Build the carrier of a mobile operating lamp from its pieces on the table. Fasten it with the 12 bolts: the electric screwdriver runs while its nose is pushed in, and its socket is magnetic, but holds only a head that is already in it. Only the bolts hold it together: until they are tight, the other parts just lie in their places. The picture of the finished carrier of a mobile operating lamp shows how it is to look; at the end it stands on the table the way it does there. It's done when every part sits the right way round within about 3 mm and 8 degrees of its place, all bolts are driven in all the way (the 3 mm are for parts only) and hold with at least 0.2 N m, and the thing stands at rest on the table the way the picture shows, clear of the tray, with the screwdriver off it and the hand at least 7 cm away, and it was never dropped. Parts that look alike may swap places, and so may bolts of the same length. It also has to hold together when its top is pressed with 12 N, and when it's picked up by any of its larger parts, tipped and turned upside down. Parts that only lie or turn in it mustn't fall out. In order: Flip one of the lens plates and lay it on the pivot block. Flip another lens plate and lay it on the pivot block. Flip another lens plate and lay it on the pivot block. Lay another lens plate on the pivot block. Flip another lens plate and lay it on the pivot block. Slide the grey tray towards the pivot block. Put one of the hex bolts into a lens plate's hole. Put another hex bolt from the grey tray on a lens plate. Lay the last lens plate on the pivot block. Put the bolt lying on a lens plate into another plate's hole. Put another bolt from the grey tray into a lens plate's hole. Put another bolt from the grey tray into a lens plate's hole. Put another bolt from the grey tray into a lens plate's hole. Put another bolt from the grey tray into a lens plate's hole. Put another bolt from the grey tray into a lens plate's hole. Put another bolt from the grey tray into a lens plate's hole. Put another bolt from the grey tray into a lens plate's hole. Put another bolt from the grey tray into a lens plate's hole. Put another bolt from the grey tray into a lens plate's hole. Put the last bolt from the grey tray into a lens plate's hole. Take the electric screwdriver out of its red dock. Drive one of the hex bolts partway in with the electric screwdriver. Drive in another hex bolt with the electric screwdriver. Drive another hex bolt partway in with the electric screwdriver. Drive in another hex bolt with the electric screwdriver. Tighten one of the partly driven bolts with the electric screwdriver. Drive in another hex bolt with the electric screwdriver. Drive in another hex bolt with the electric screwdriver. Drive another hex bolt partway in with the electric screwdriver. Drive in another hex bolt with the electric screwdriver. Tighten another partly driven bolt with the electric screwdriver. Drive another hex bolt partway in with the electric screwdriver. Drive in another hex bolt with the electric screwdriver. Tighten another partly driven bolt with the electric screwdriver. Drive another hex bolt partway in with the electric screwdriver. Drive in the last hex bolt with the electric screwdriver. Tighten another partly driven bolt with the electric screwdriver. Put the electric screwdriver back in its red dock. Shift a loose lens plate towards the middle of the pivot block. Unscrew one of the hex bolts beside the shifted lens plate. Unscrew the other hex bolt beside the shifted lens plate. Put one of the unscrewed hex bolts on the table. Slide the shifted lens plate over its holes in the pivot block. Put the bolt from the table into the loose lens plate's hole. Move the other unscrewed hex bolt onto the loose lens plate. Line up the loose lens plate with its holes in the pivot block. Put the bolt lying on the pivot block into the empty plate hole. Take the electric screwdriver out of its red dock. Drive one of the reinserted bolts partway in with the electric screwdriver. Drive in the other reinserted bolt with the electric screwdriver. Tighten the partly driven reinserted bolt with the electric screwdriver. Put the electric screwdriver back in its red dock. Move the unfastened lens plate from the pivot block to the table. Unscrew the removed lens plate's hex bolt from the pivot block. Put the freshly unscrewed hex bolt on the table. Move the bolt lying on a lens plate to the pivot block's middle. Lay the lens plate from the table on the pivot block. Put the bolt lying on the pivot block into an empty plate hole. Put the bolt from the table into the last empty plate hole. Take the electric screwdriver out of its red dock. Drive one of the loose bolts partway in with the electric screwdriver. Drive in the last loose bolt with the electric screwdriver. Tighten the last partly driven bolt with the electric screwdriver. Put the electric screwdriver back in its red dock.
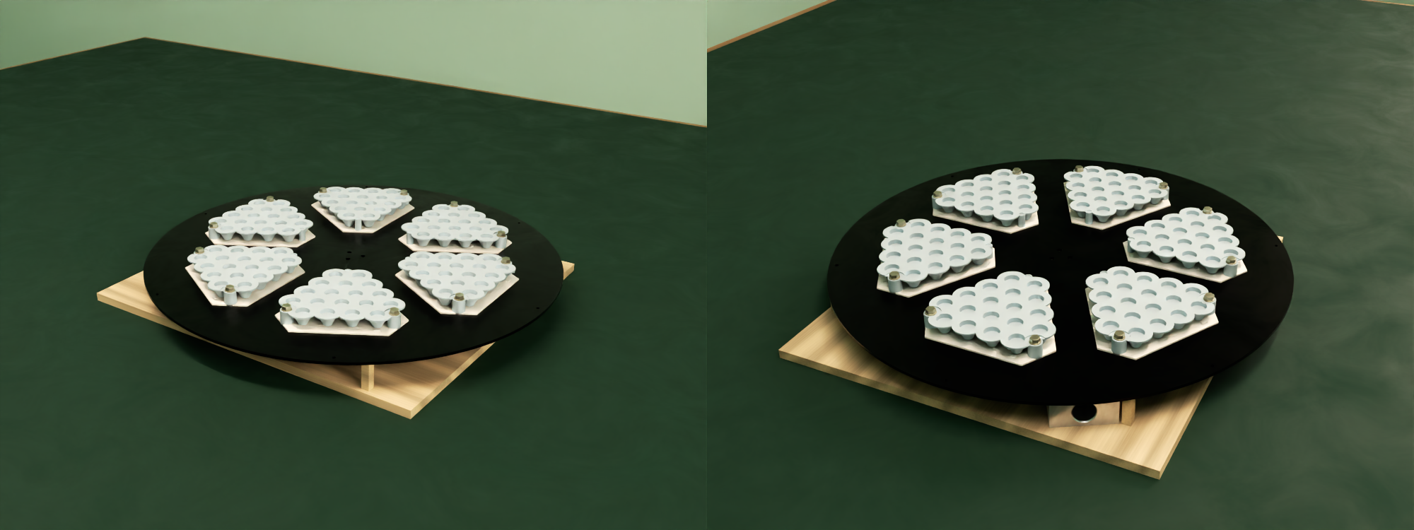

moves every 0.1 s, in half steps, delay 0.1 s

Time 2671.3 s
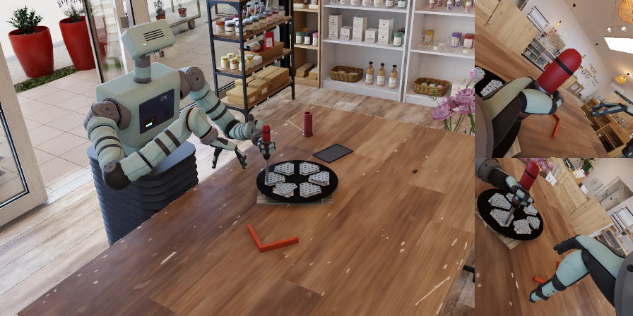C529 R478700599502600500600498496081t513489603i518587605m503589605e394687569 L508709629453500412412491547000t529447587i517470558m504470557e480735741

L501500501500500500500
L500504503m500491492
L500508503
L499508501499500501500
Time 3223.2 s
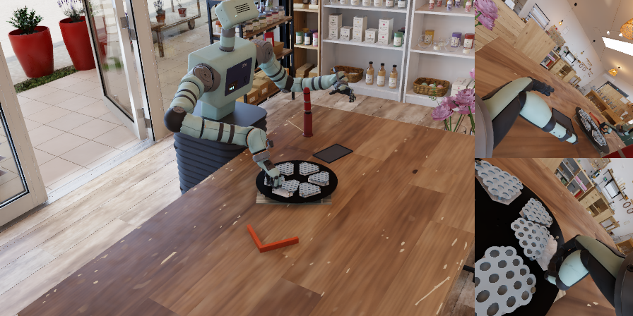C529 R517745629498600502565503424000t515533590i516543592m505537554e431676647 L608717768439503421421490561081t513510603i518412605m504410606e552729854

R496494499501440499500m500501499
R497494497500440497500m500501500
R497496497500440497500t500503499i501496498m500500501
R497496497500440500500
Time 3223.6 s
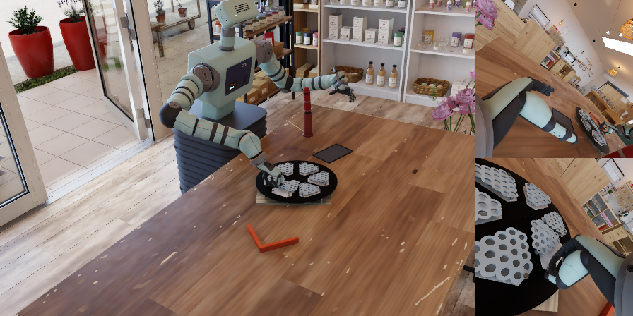C529 R516744629498600502592502461000t515534590i516542591m505537553e429672647 L607717768439503421421490561081t513510603i518412605m504410606e551729853

R497498497500442500500i501496497
R497498497500442500500t500504498m500500499
R497498497500440500500
R497498497501440499500
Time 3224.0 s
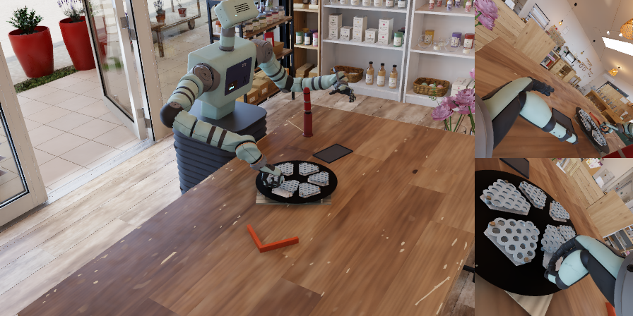C529 R516744629497600500600503505000t516534590i517542591m505537553e431676647 L608717768439503421421490561081t513510603i518412605m504410606e552729853

R499496499501440499500
R501496499500444500500
R503498500500456500500m500501500
R503498500500470500500
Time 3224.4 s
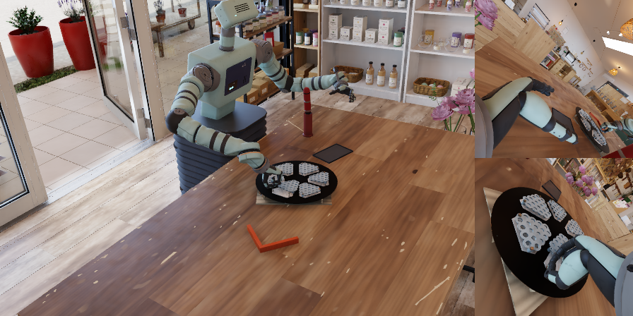C529 R515744628498600499589502546000t516534590i517542591m505537553e437681647 L607717768439503421421490561081t513510603i518412605m504410606e552729853

R503496500500486500500
hold
R500498500
hold
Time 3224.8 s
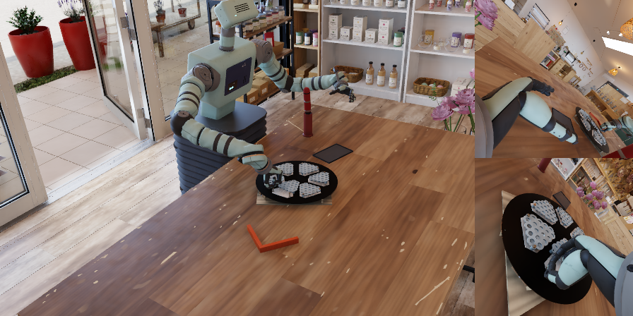C529 R515744628498600499584502555000t516534590i517542591m505538553e438682647 L607717768439503421421490561081t513510603i518412605m504410606e552729853

hold
Rt499503499i500496498
Rt499499500i500502499m500499503
Rt499493501i499508500m500498506
Rt499491501i499512500m500499508
Rt498490501
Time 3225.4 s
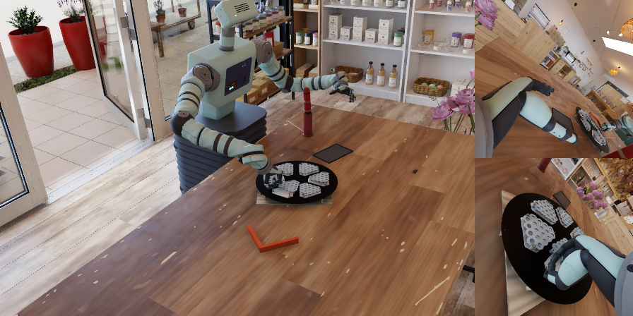C529 R516745628498600499584502555000t516530590i516548591m505536558e438682647 L608717768439503421421490561081t513510603i518412605m504410606e552729853

Rm500500504
Rt499498500
hold
Rt500501500
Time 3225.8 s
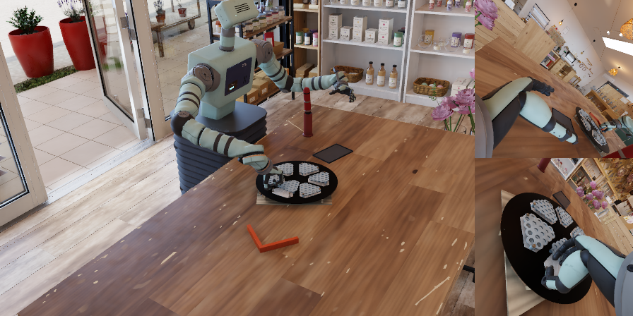C529 R516745628498600499584502555008t514525590i515554591m505536562e438682647 L607717768439503421421490561081t513510603i518412605m504410606e551729853

hold
hold
hold
hold
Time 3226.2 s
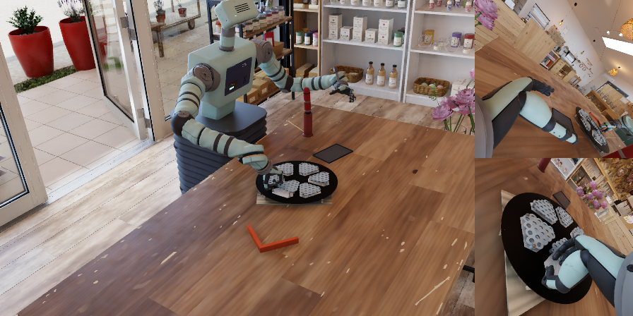C529 R516745628498600499584502555008t514525590i515554591m505536562e438682647 L607717768439503421421490561081t513510603i518412605m504410606e551729853

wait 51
Rt500499500
R497496500
R496494499
R496490499
R497490497
R496492499
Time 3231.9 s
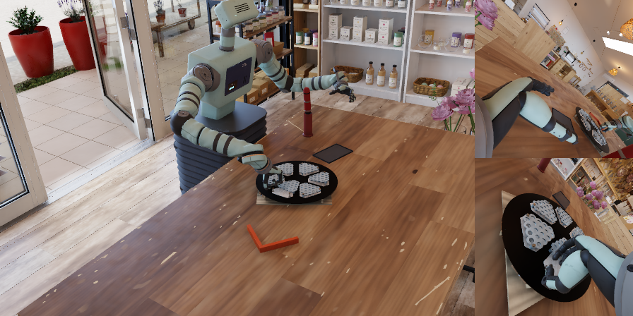C529 R515744627498600499584502555008t514524590i515554591m505536562e438682647 L607717768439503421421490561081t513510603i518412605m504410606e551729853

R497494500
R497494500
hold
hold
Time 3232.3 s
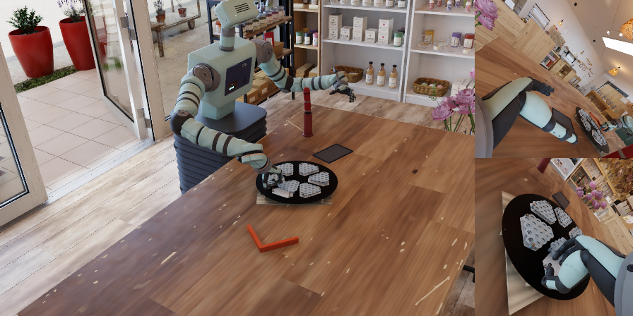C529 R515743627498600499584502555008t514524590i515554591m505536562e438681647 L607717768439503421421490561081t513510603i518412605m504410606e551729853

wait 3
R499496501500510500500
R499496504500526500500
R497496503500544500500
R497496500500558500500
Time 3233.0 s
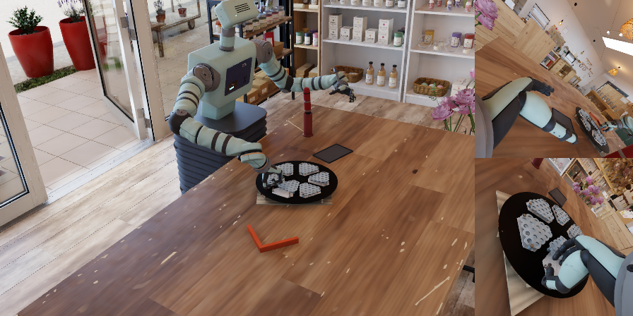C529 R515743627497600499591503542008t514524590i515554591m505536562e434679647 L608717768439503421421490561081t513510603i518412605m504410606e551729853

R499496499500566500500
R499498499500568500500
R499496501500568500500
R500496503499568499500
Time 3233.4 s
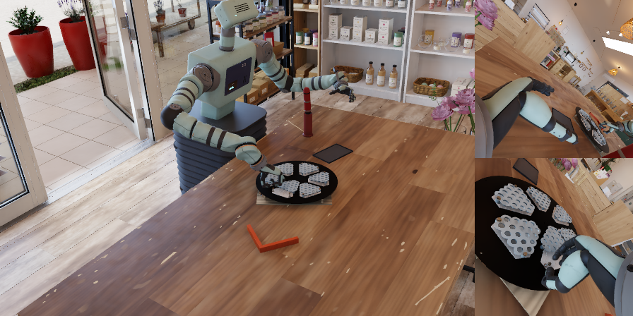C529 R515743627497600501600503493008t514524590i515554591m505536562e429672647 L607717768439503421421490561081t513510603i518412605m504410606e551729853

R497496503499568499500
R497496500500568500500
R499496499500568500500
R499496499499570499500
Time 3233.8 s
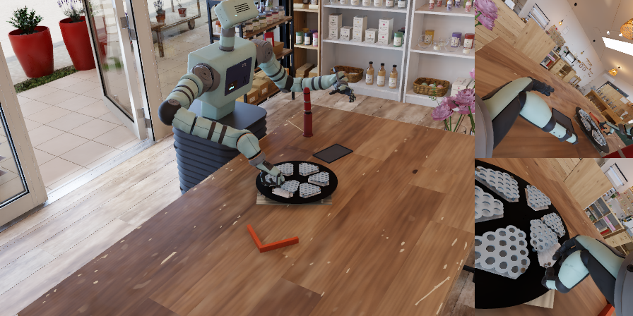C529 R516743628498600502583503445008t514524590i515554591m505536562e430671647 L607717768439503421421490561081t513510603i518412605m504410606e552729853

R499496499499560499500e521510496
R499498501500544500500
R499496501499526501500
hold
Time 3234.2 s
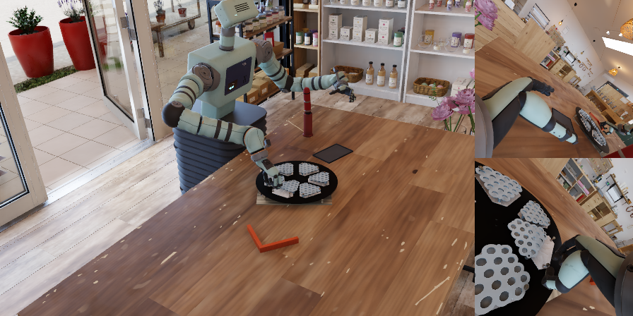C529 R516743627500600503555502417008t514524590i515554591m505536562e433673647 L608717768439503421421490561081t513510603i518412605m504410606e551728853

hold
hold
hold
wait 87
R499498501500504500500t500501500
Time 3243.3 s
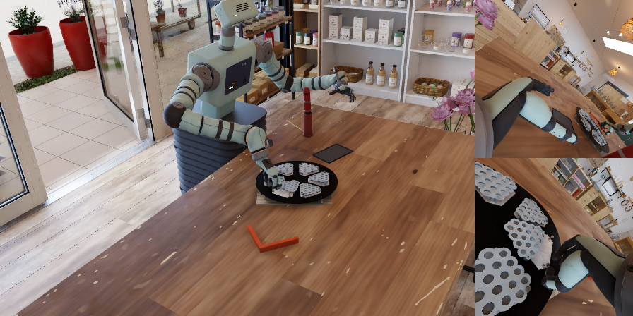C529 R516743627499600502554502416008t514524590i515554591m505536562e433673647 L607717768439503421421490561081t513510603i518412605m504410606e551728853

R499498501500510500500
R500498503500518500500
R501498504500526500500
R501498504500528500500
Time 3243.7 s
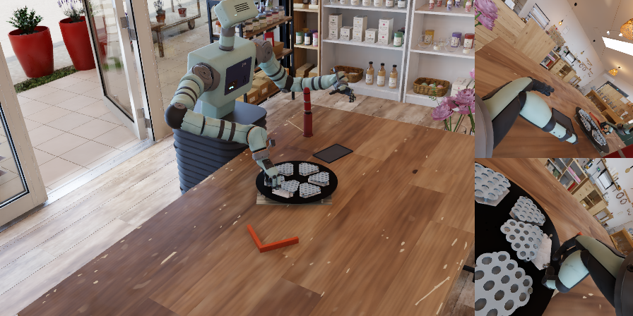C529 R517743628499600503542503409008t514525590i515554591m505536562e435675646 L607717768439503421421490561081t513510603i518412605m504410606e551728853

R501500504499524499500
R500502503499516499500
R500502503500508500500
R497502503
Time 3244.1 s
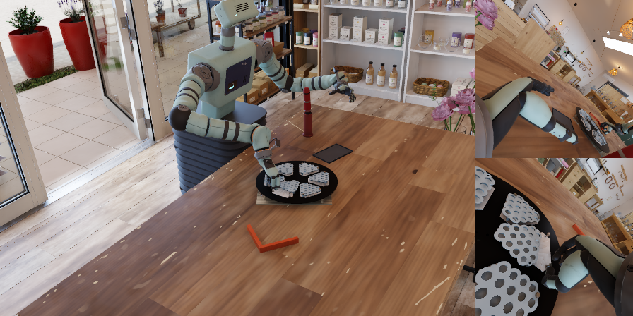C529 R517744628500600503530502405008t514525590i515554591m505536562e438676646 L608717768439503421421490561081t513510603i518412605m504410606e551728853

hold
R499498501
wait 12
R499496499t500504500i500496500
R497496497
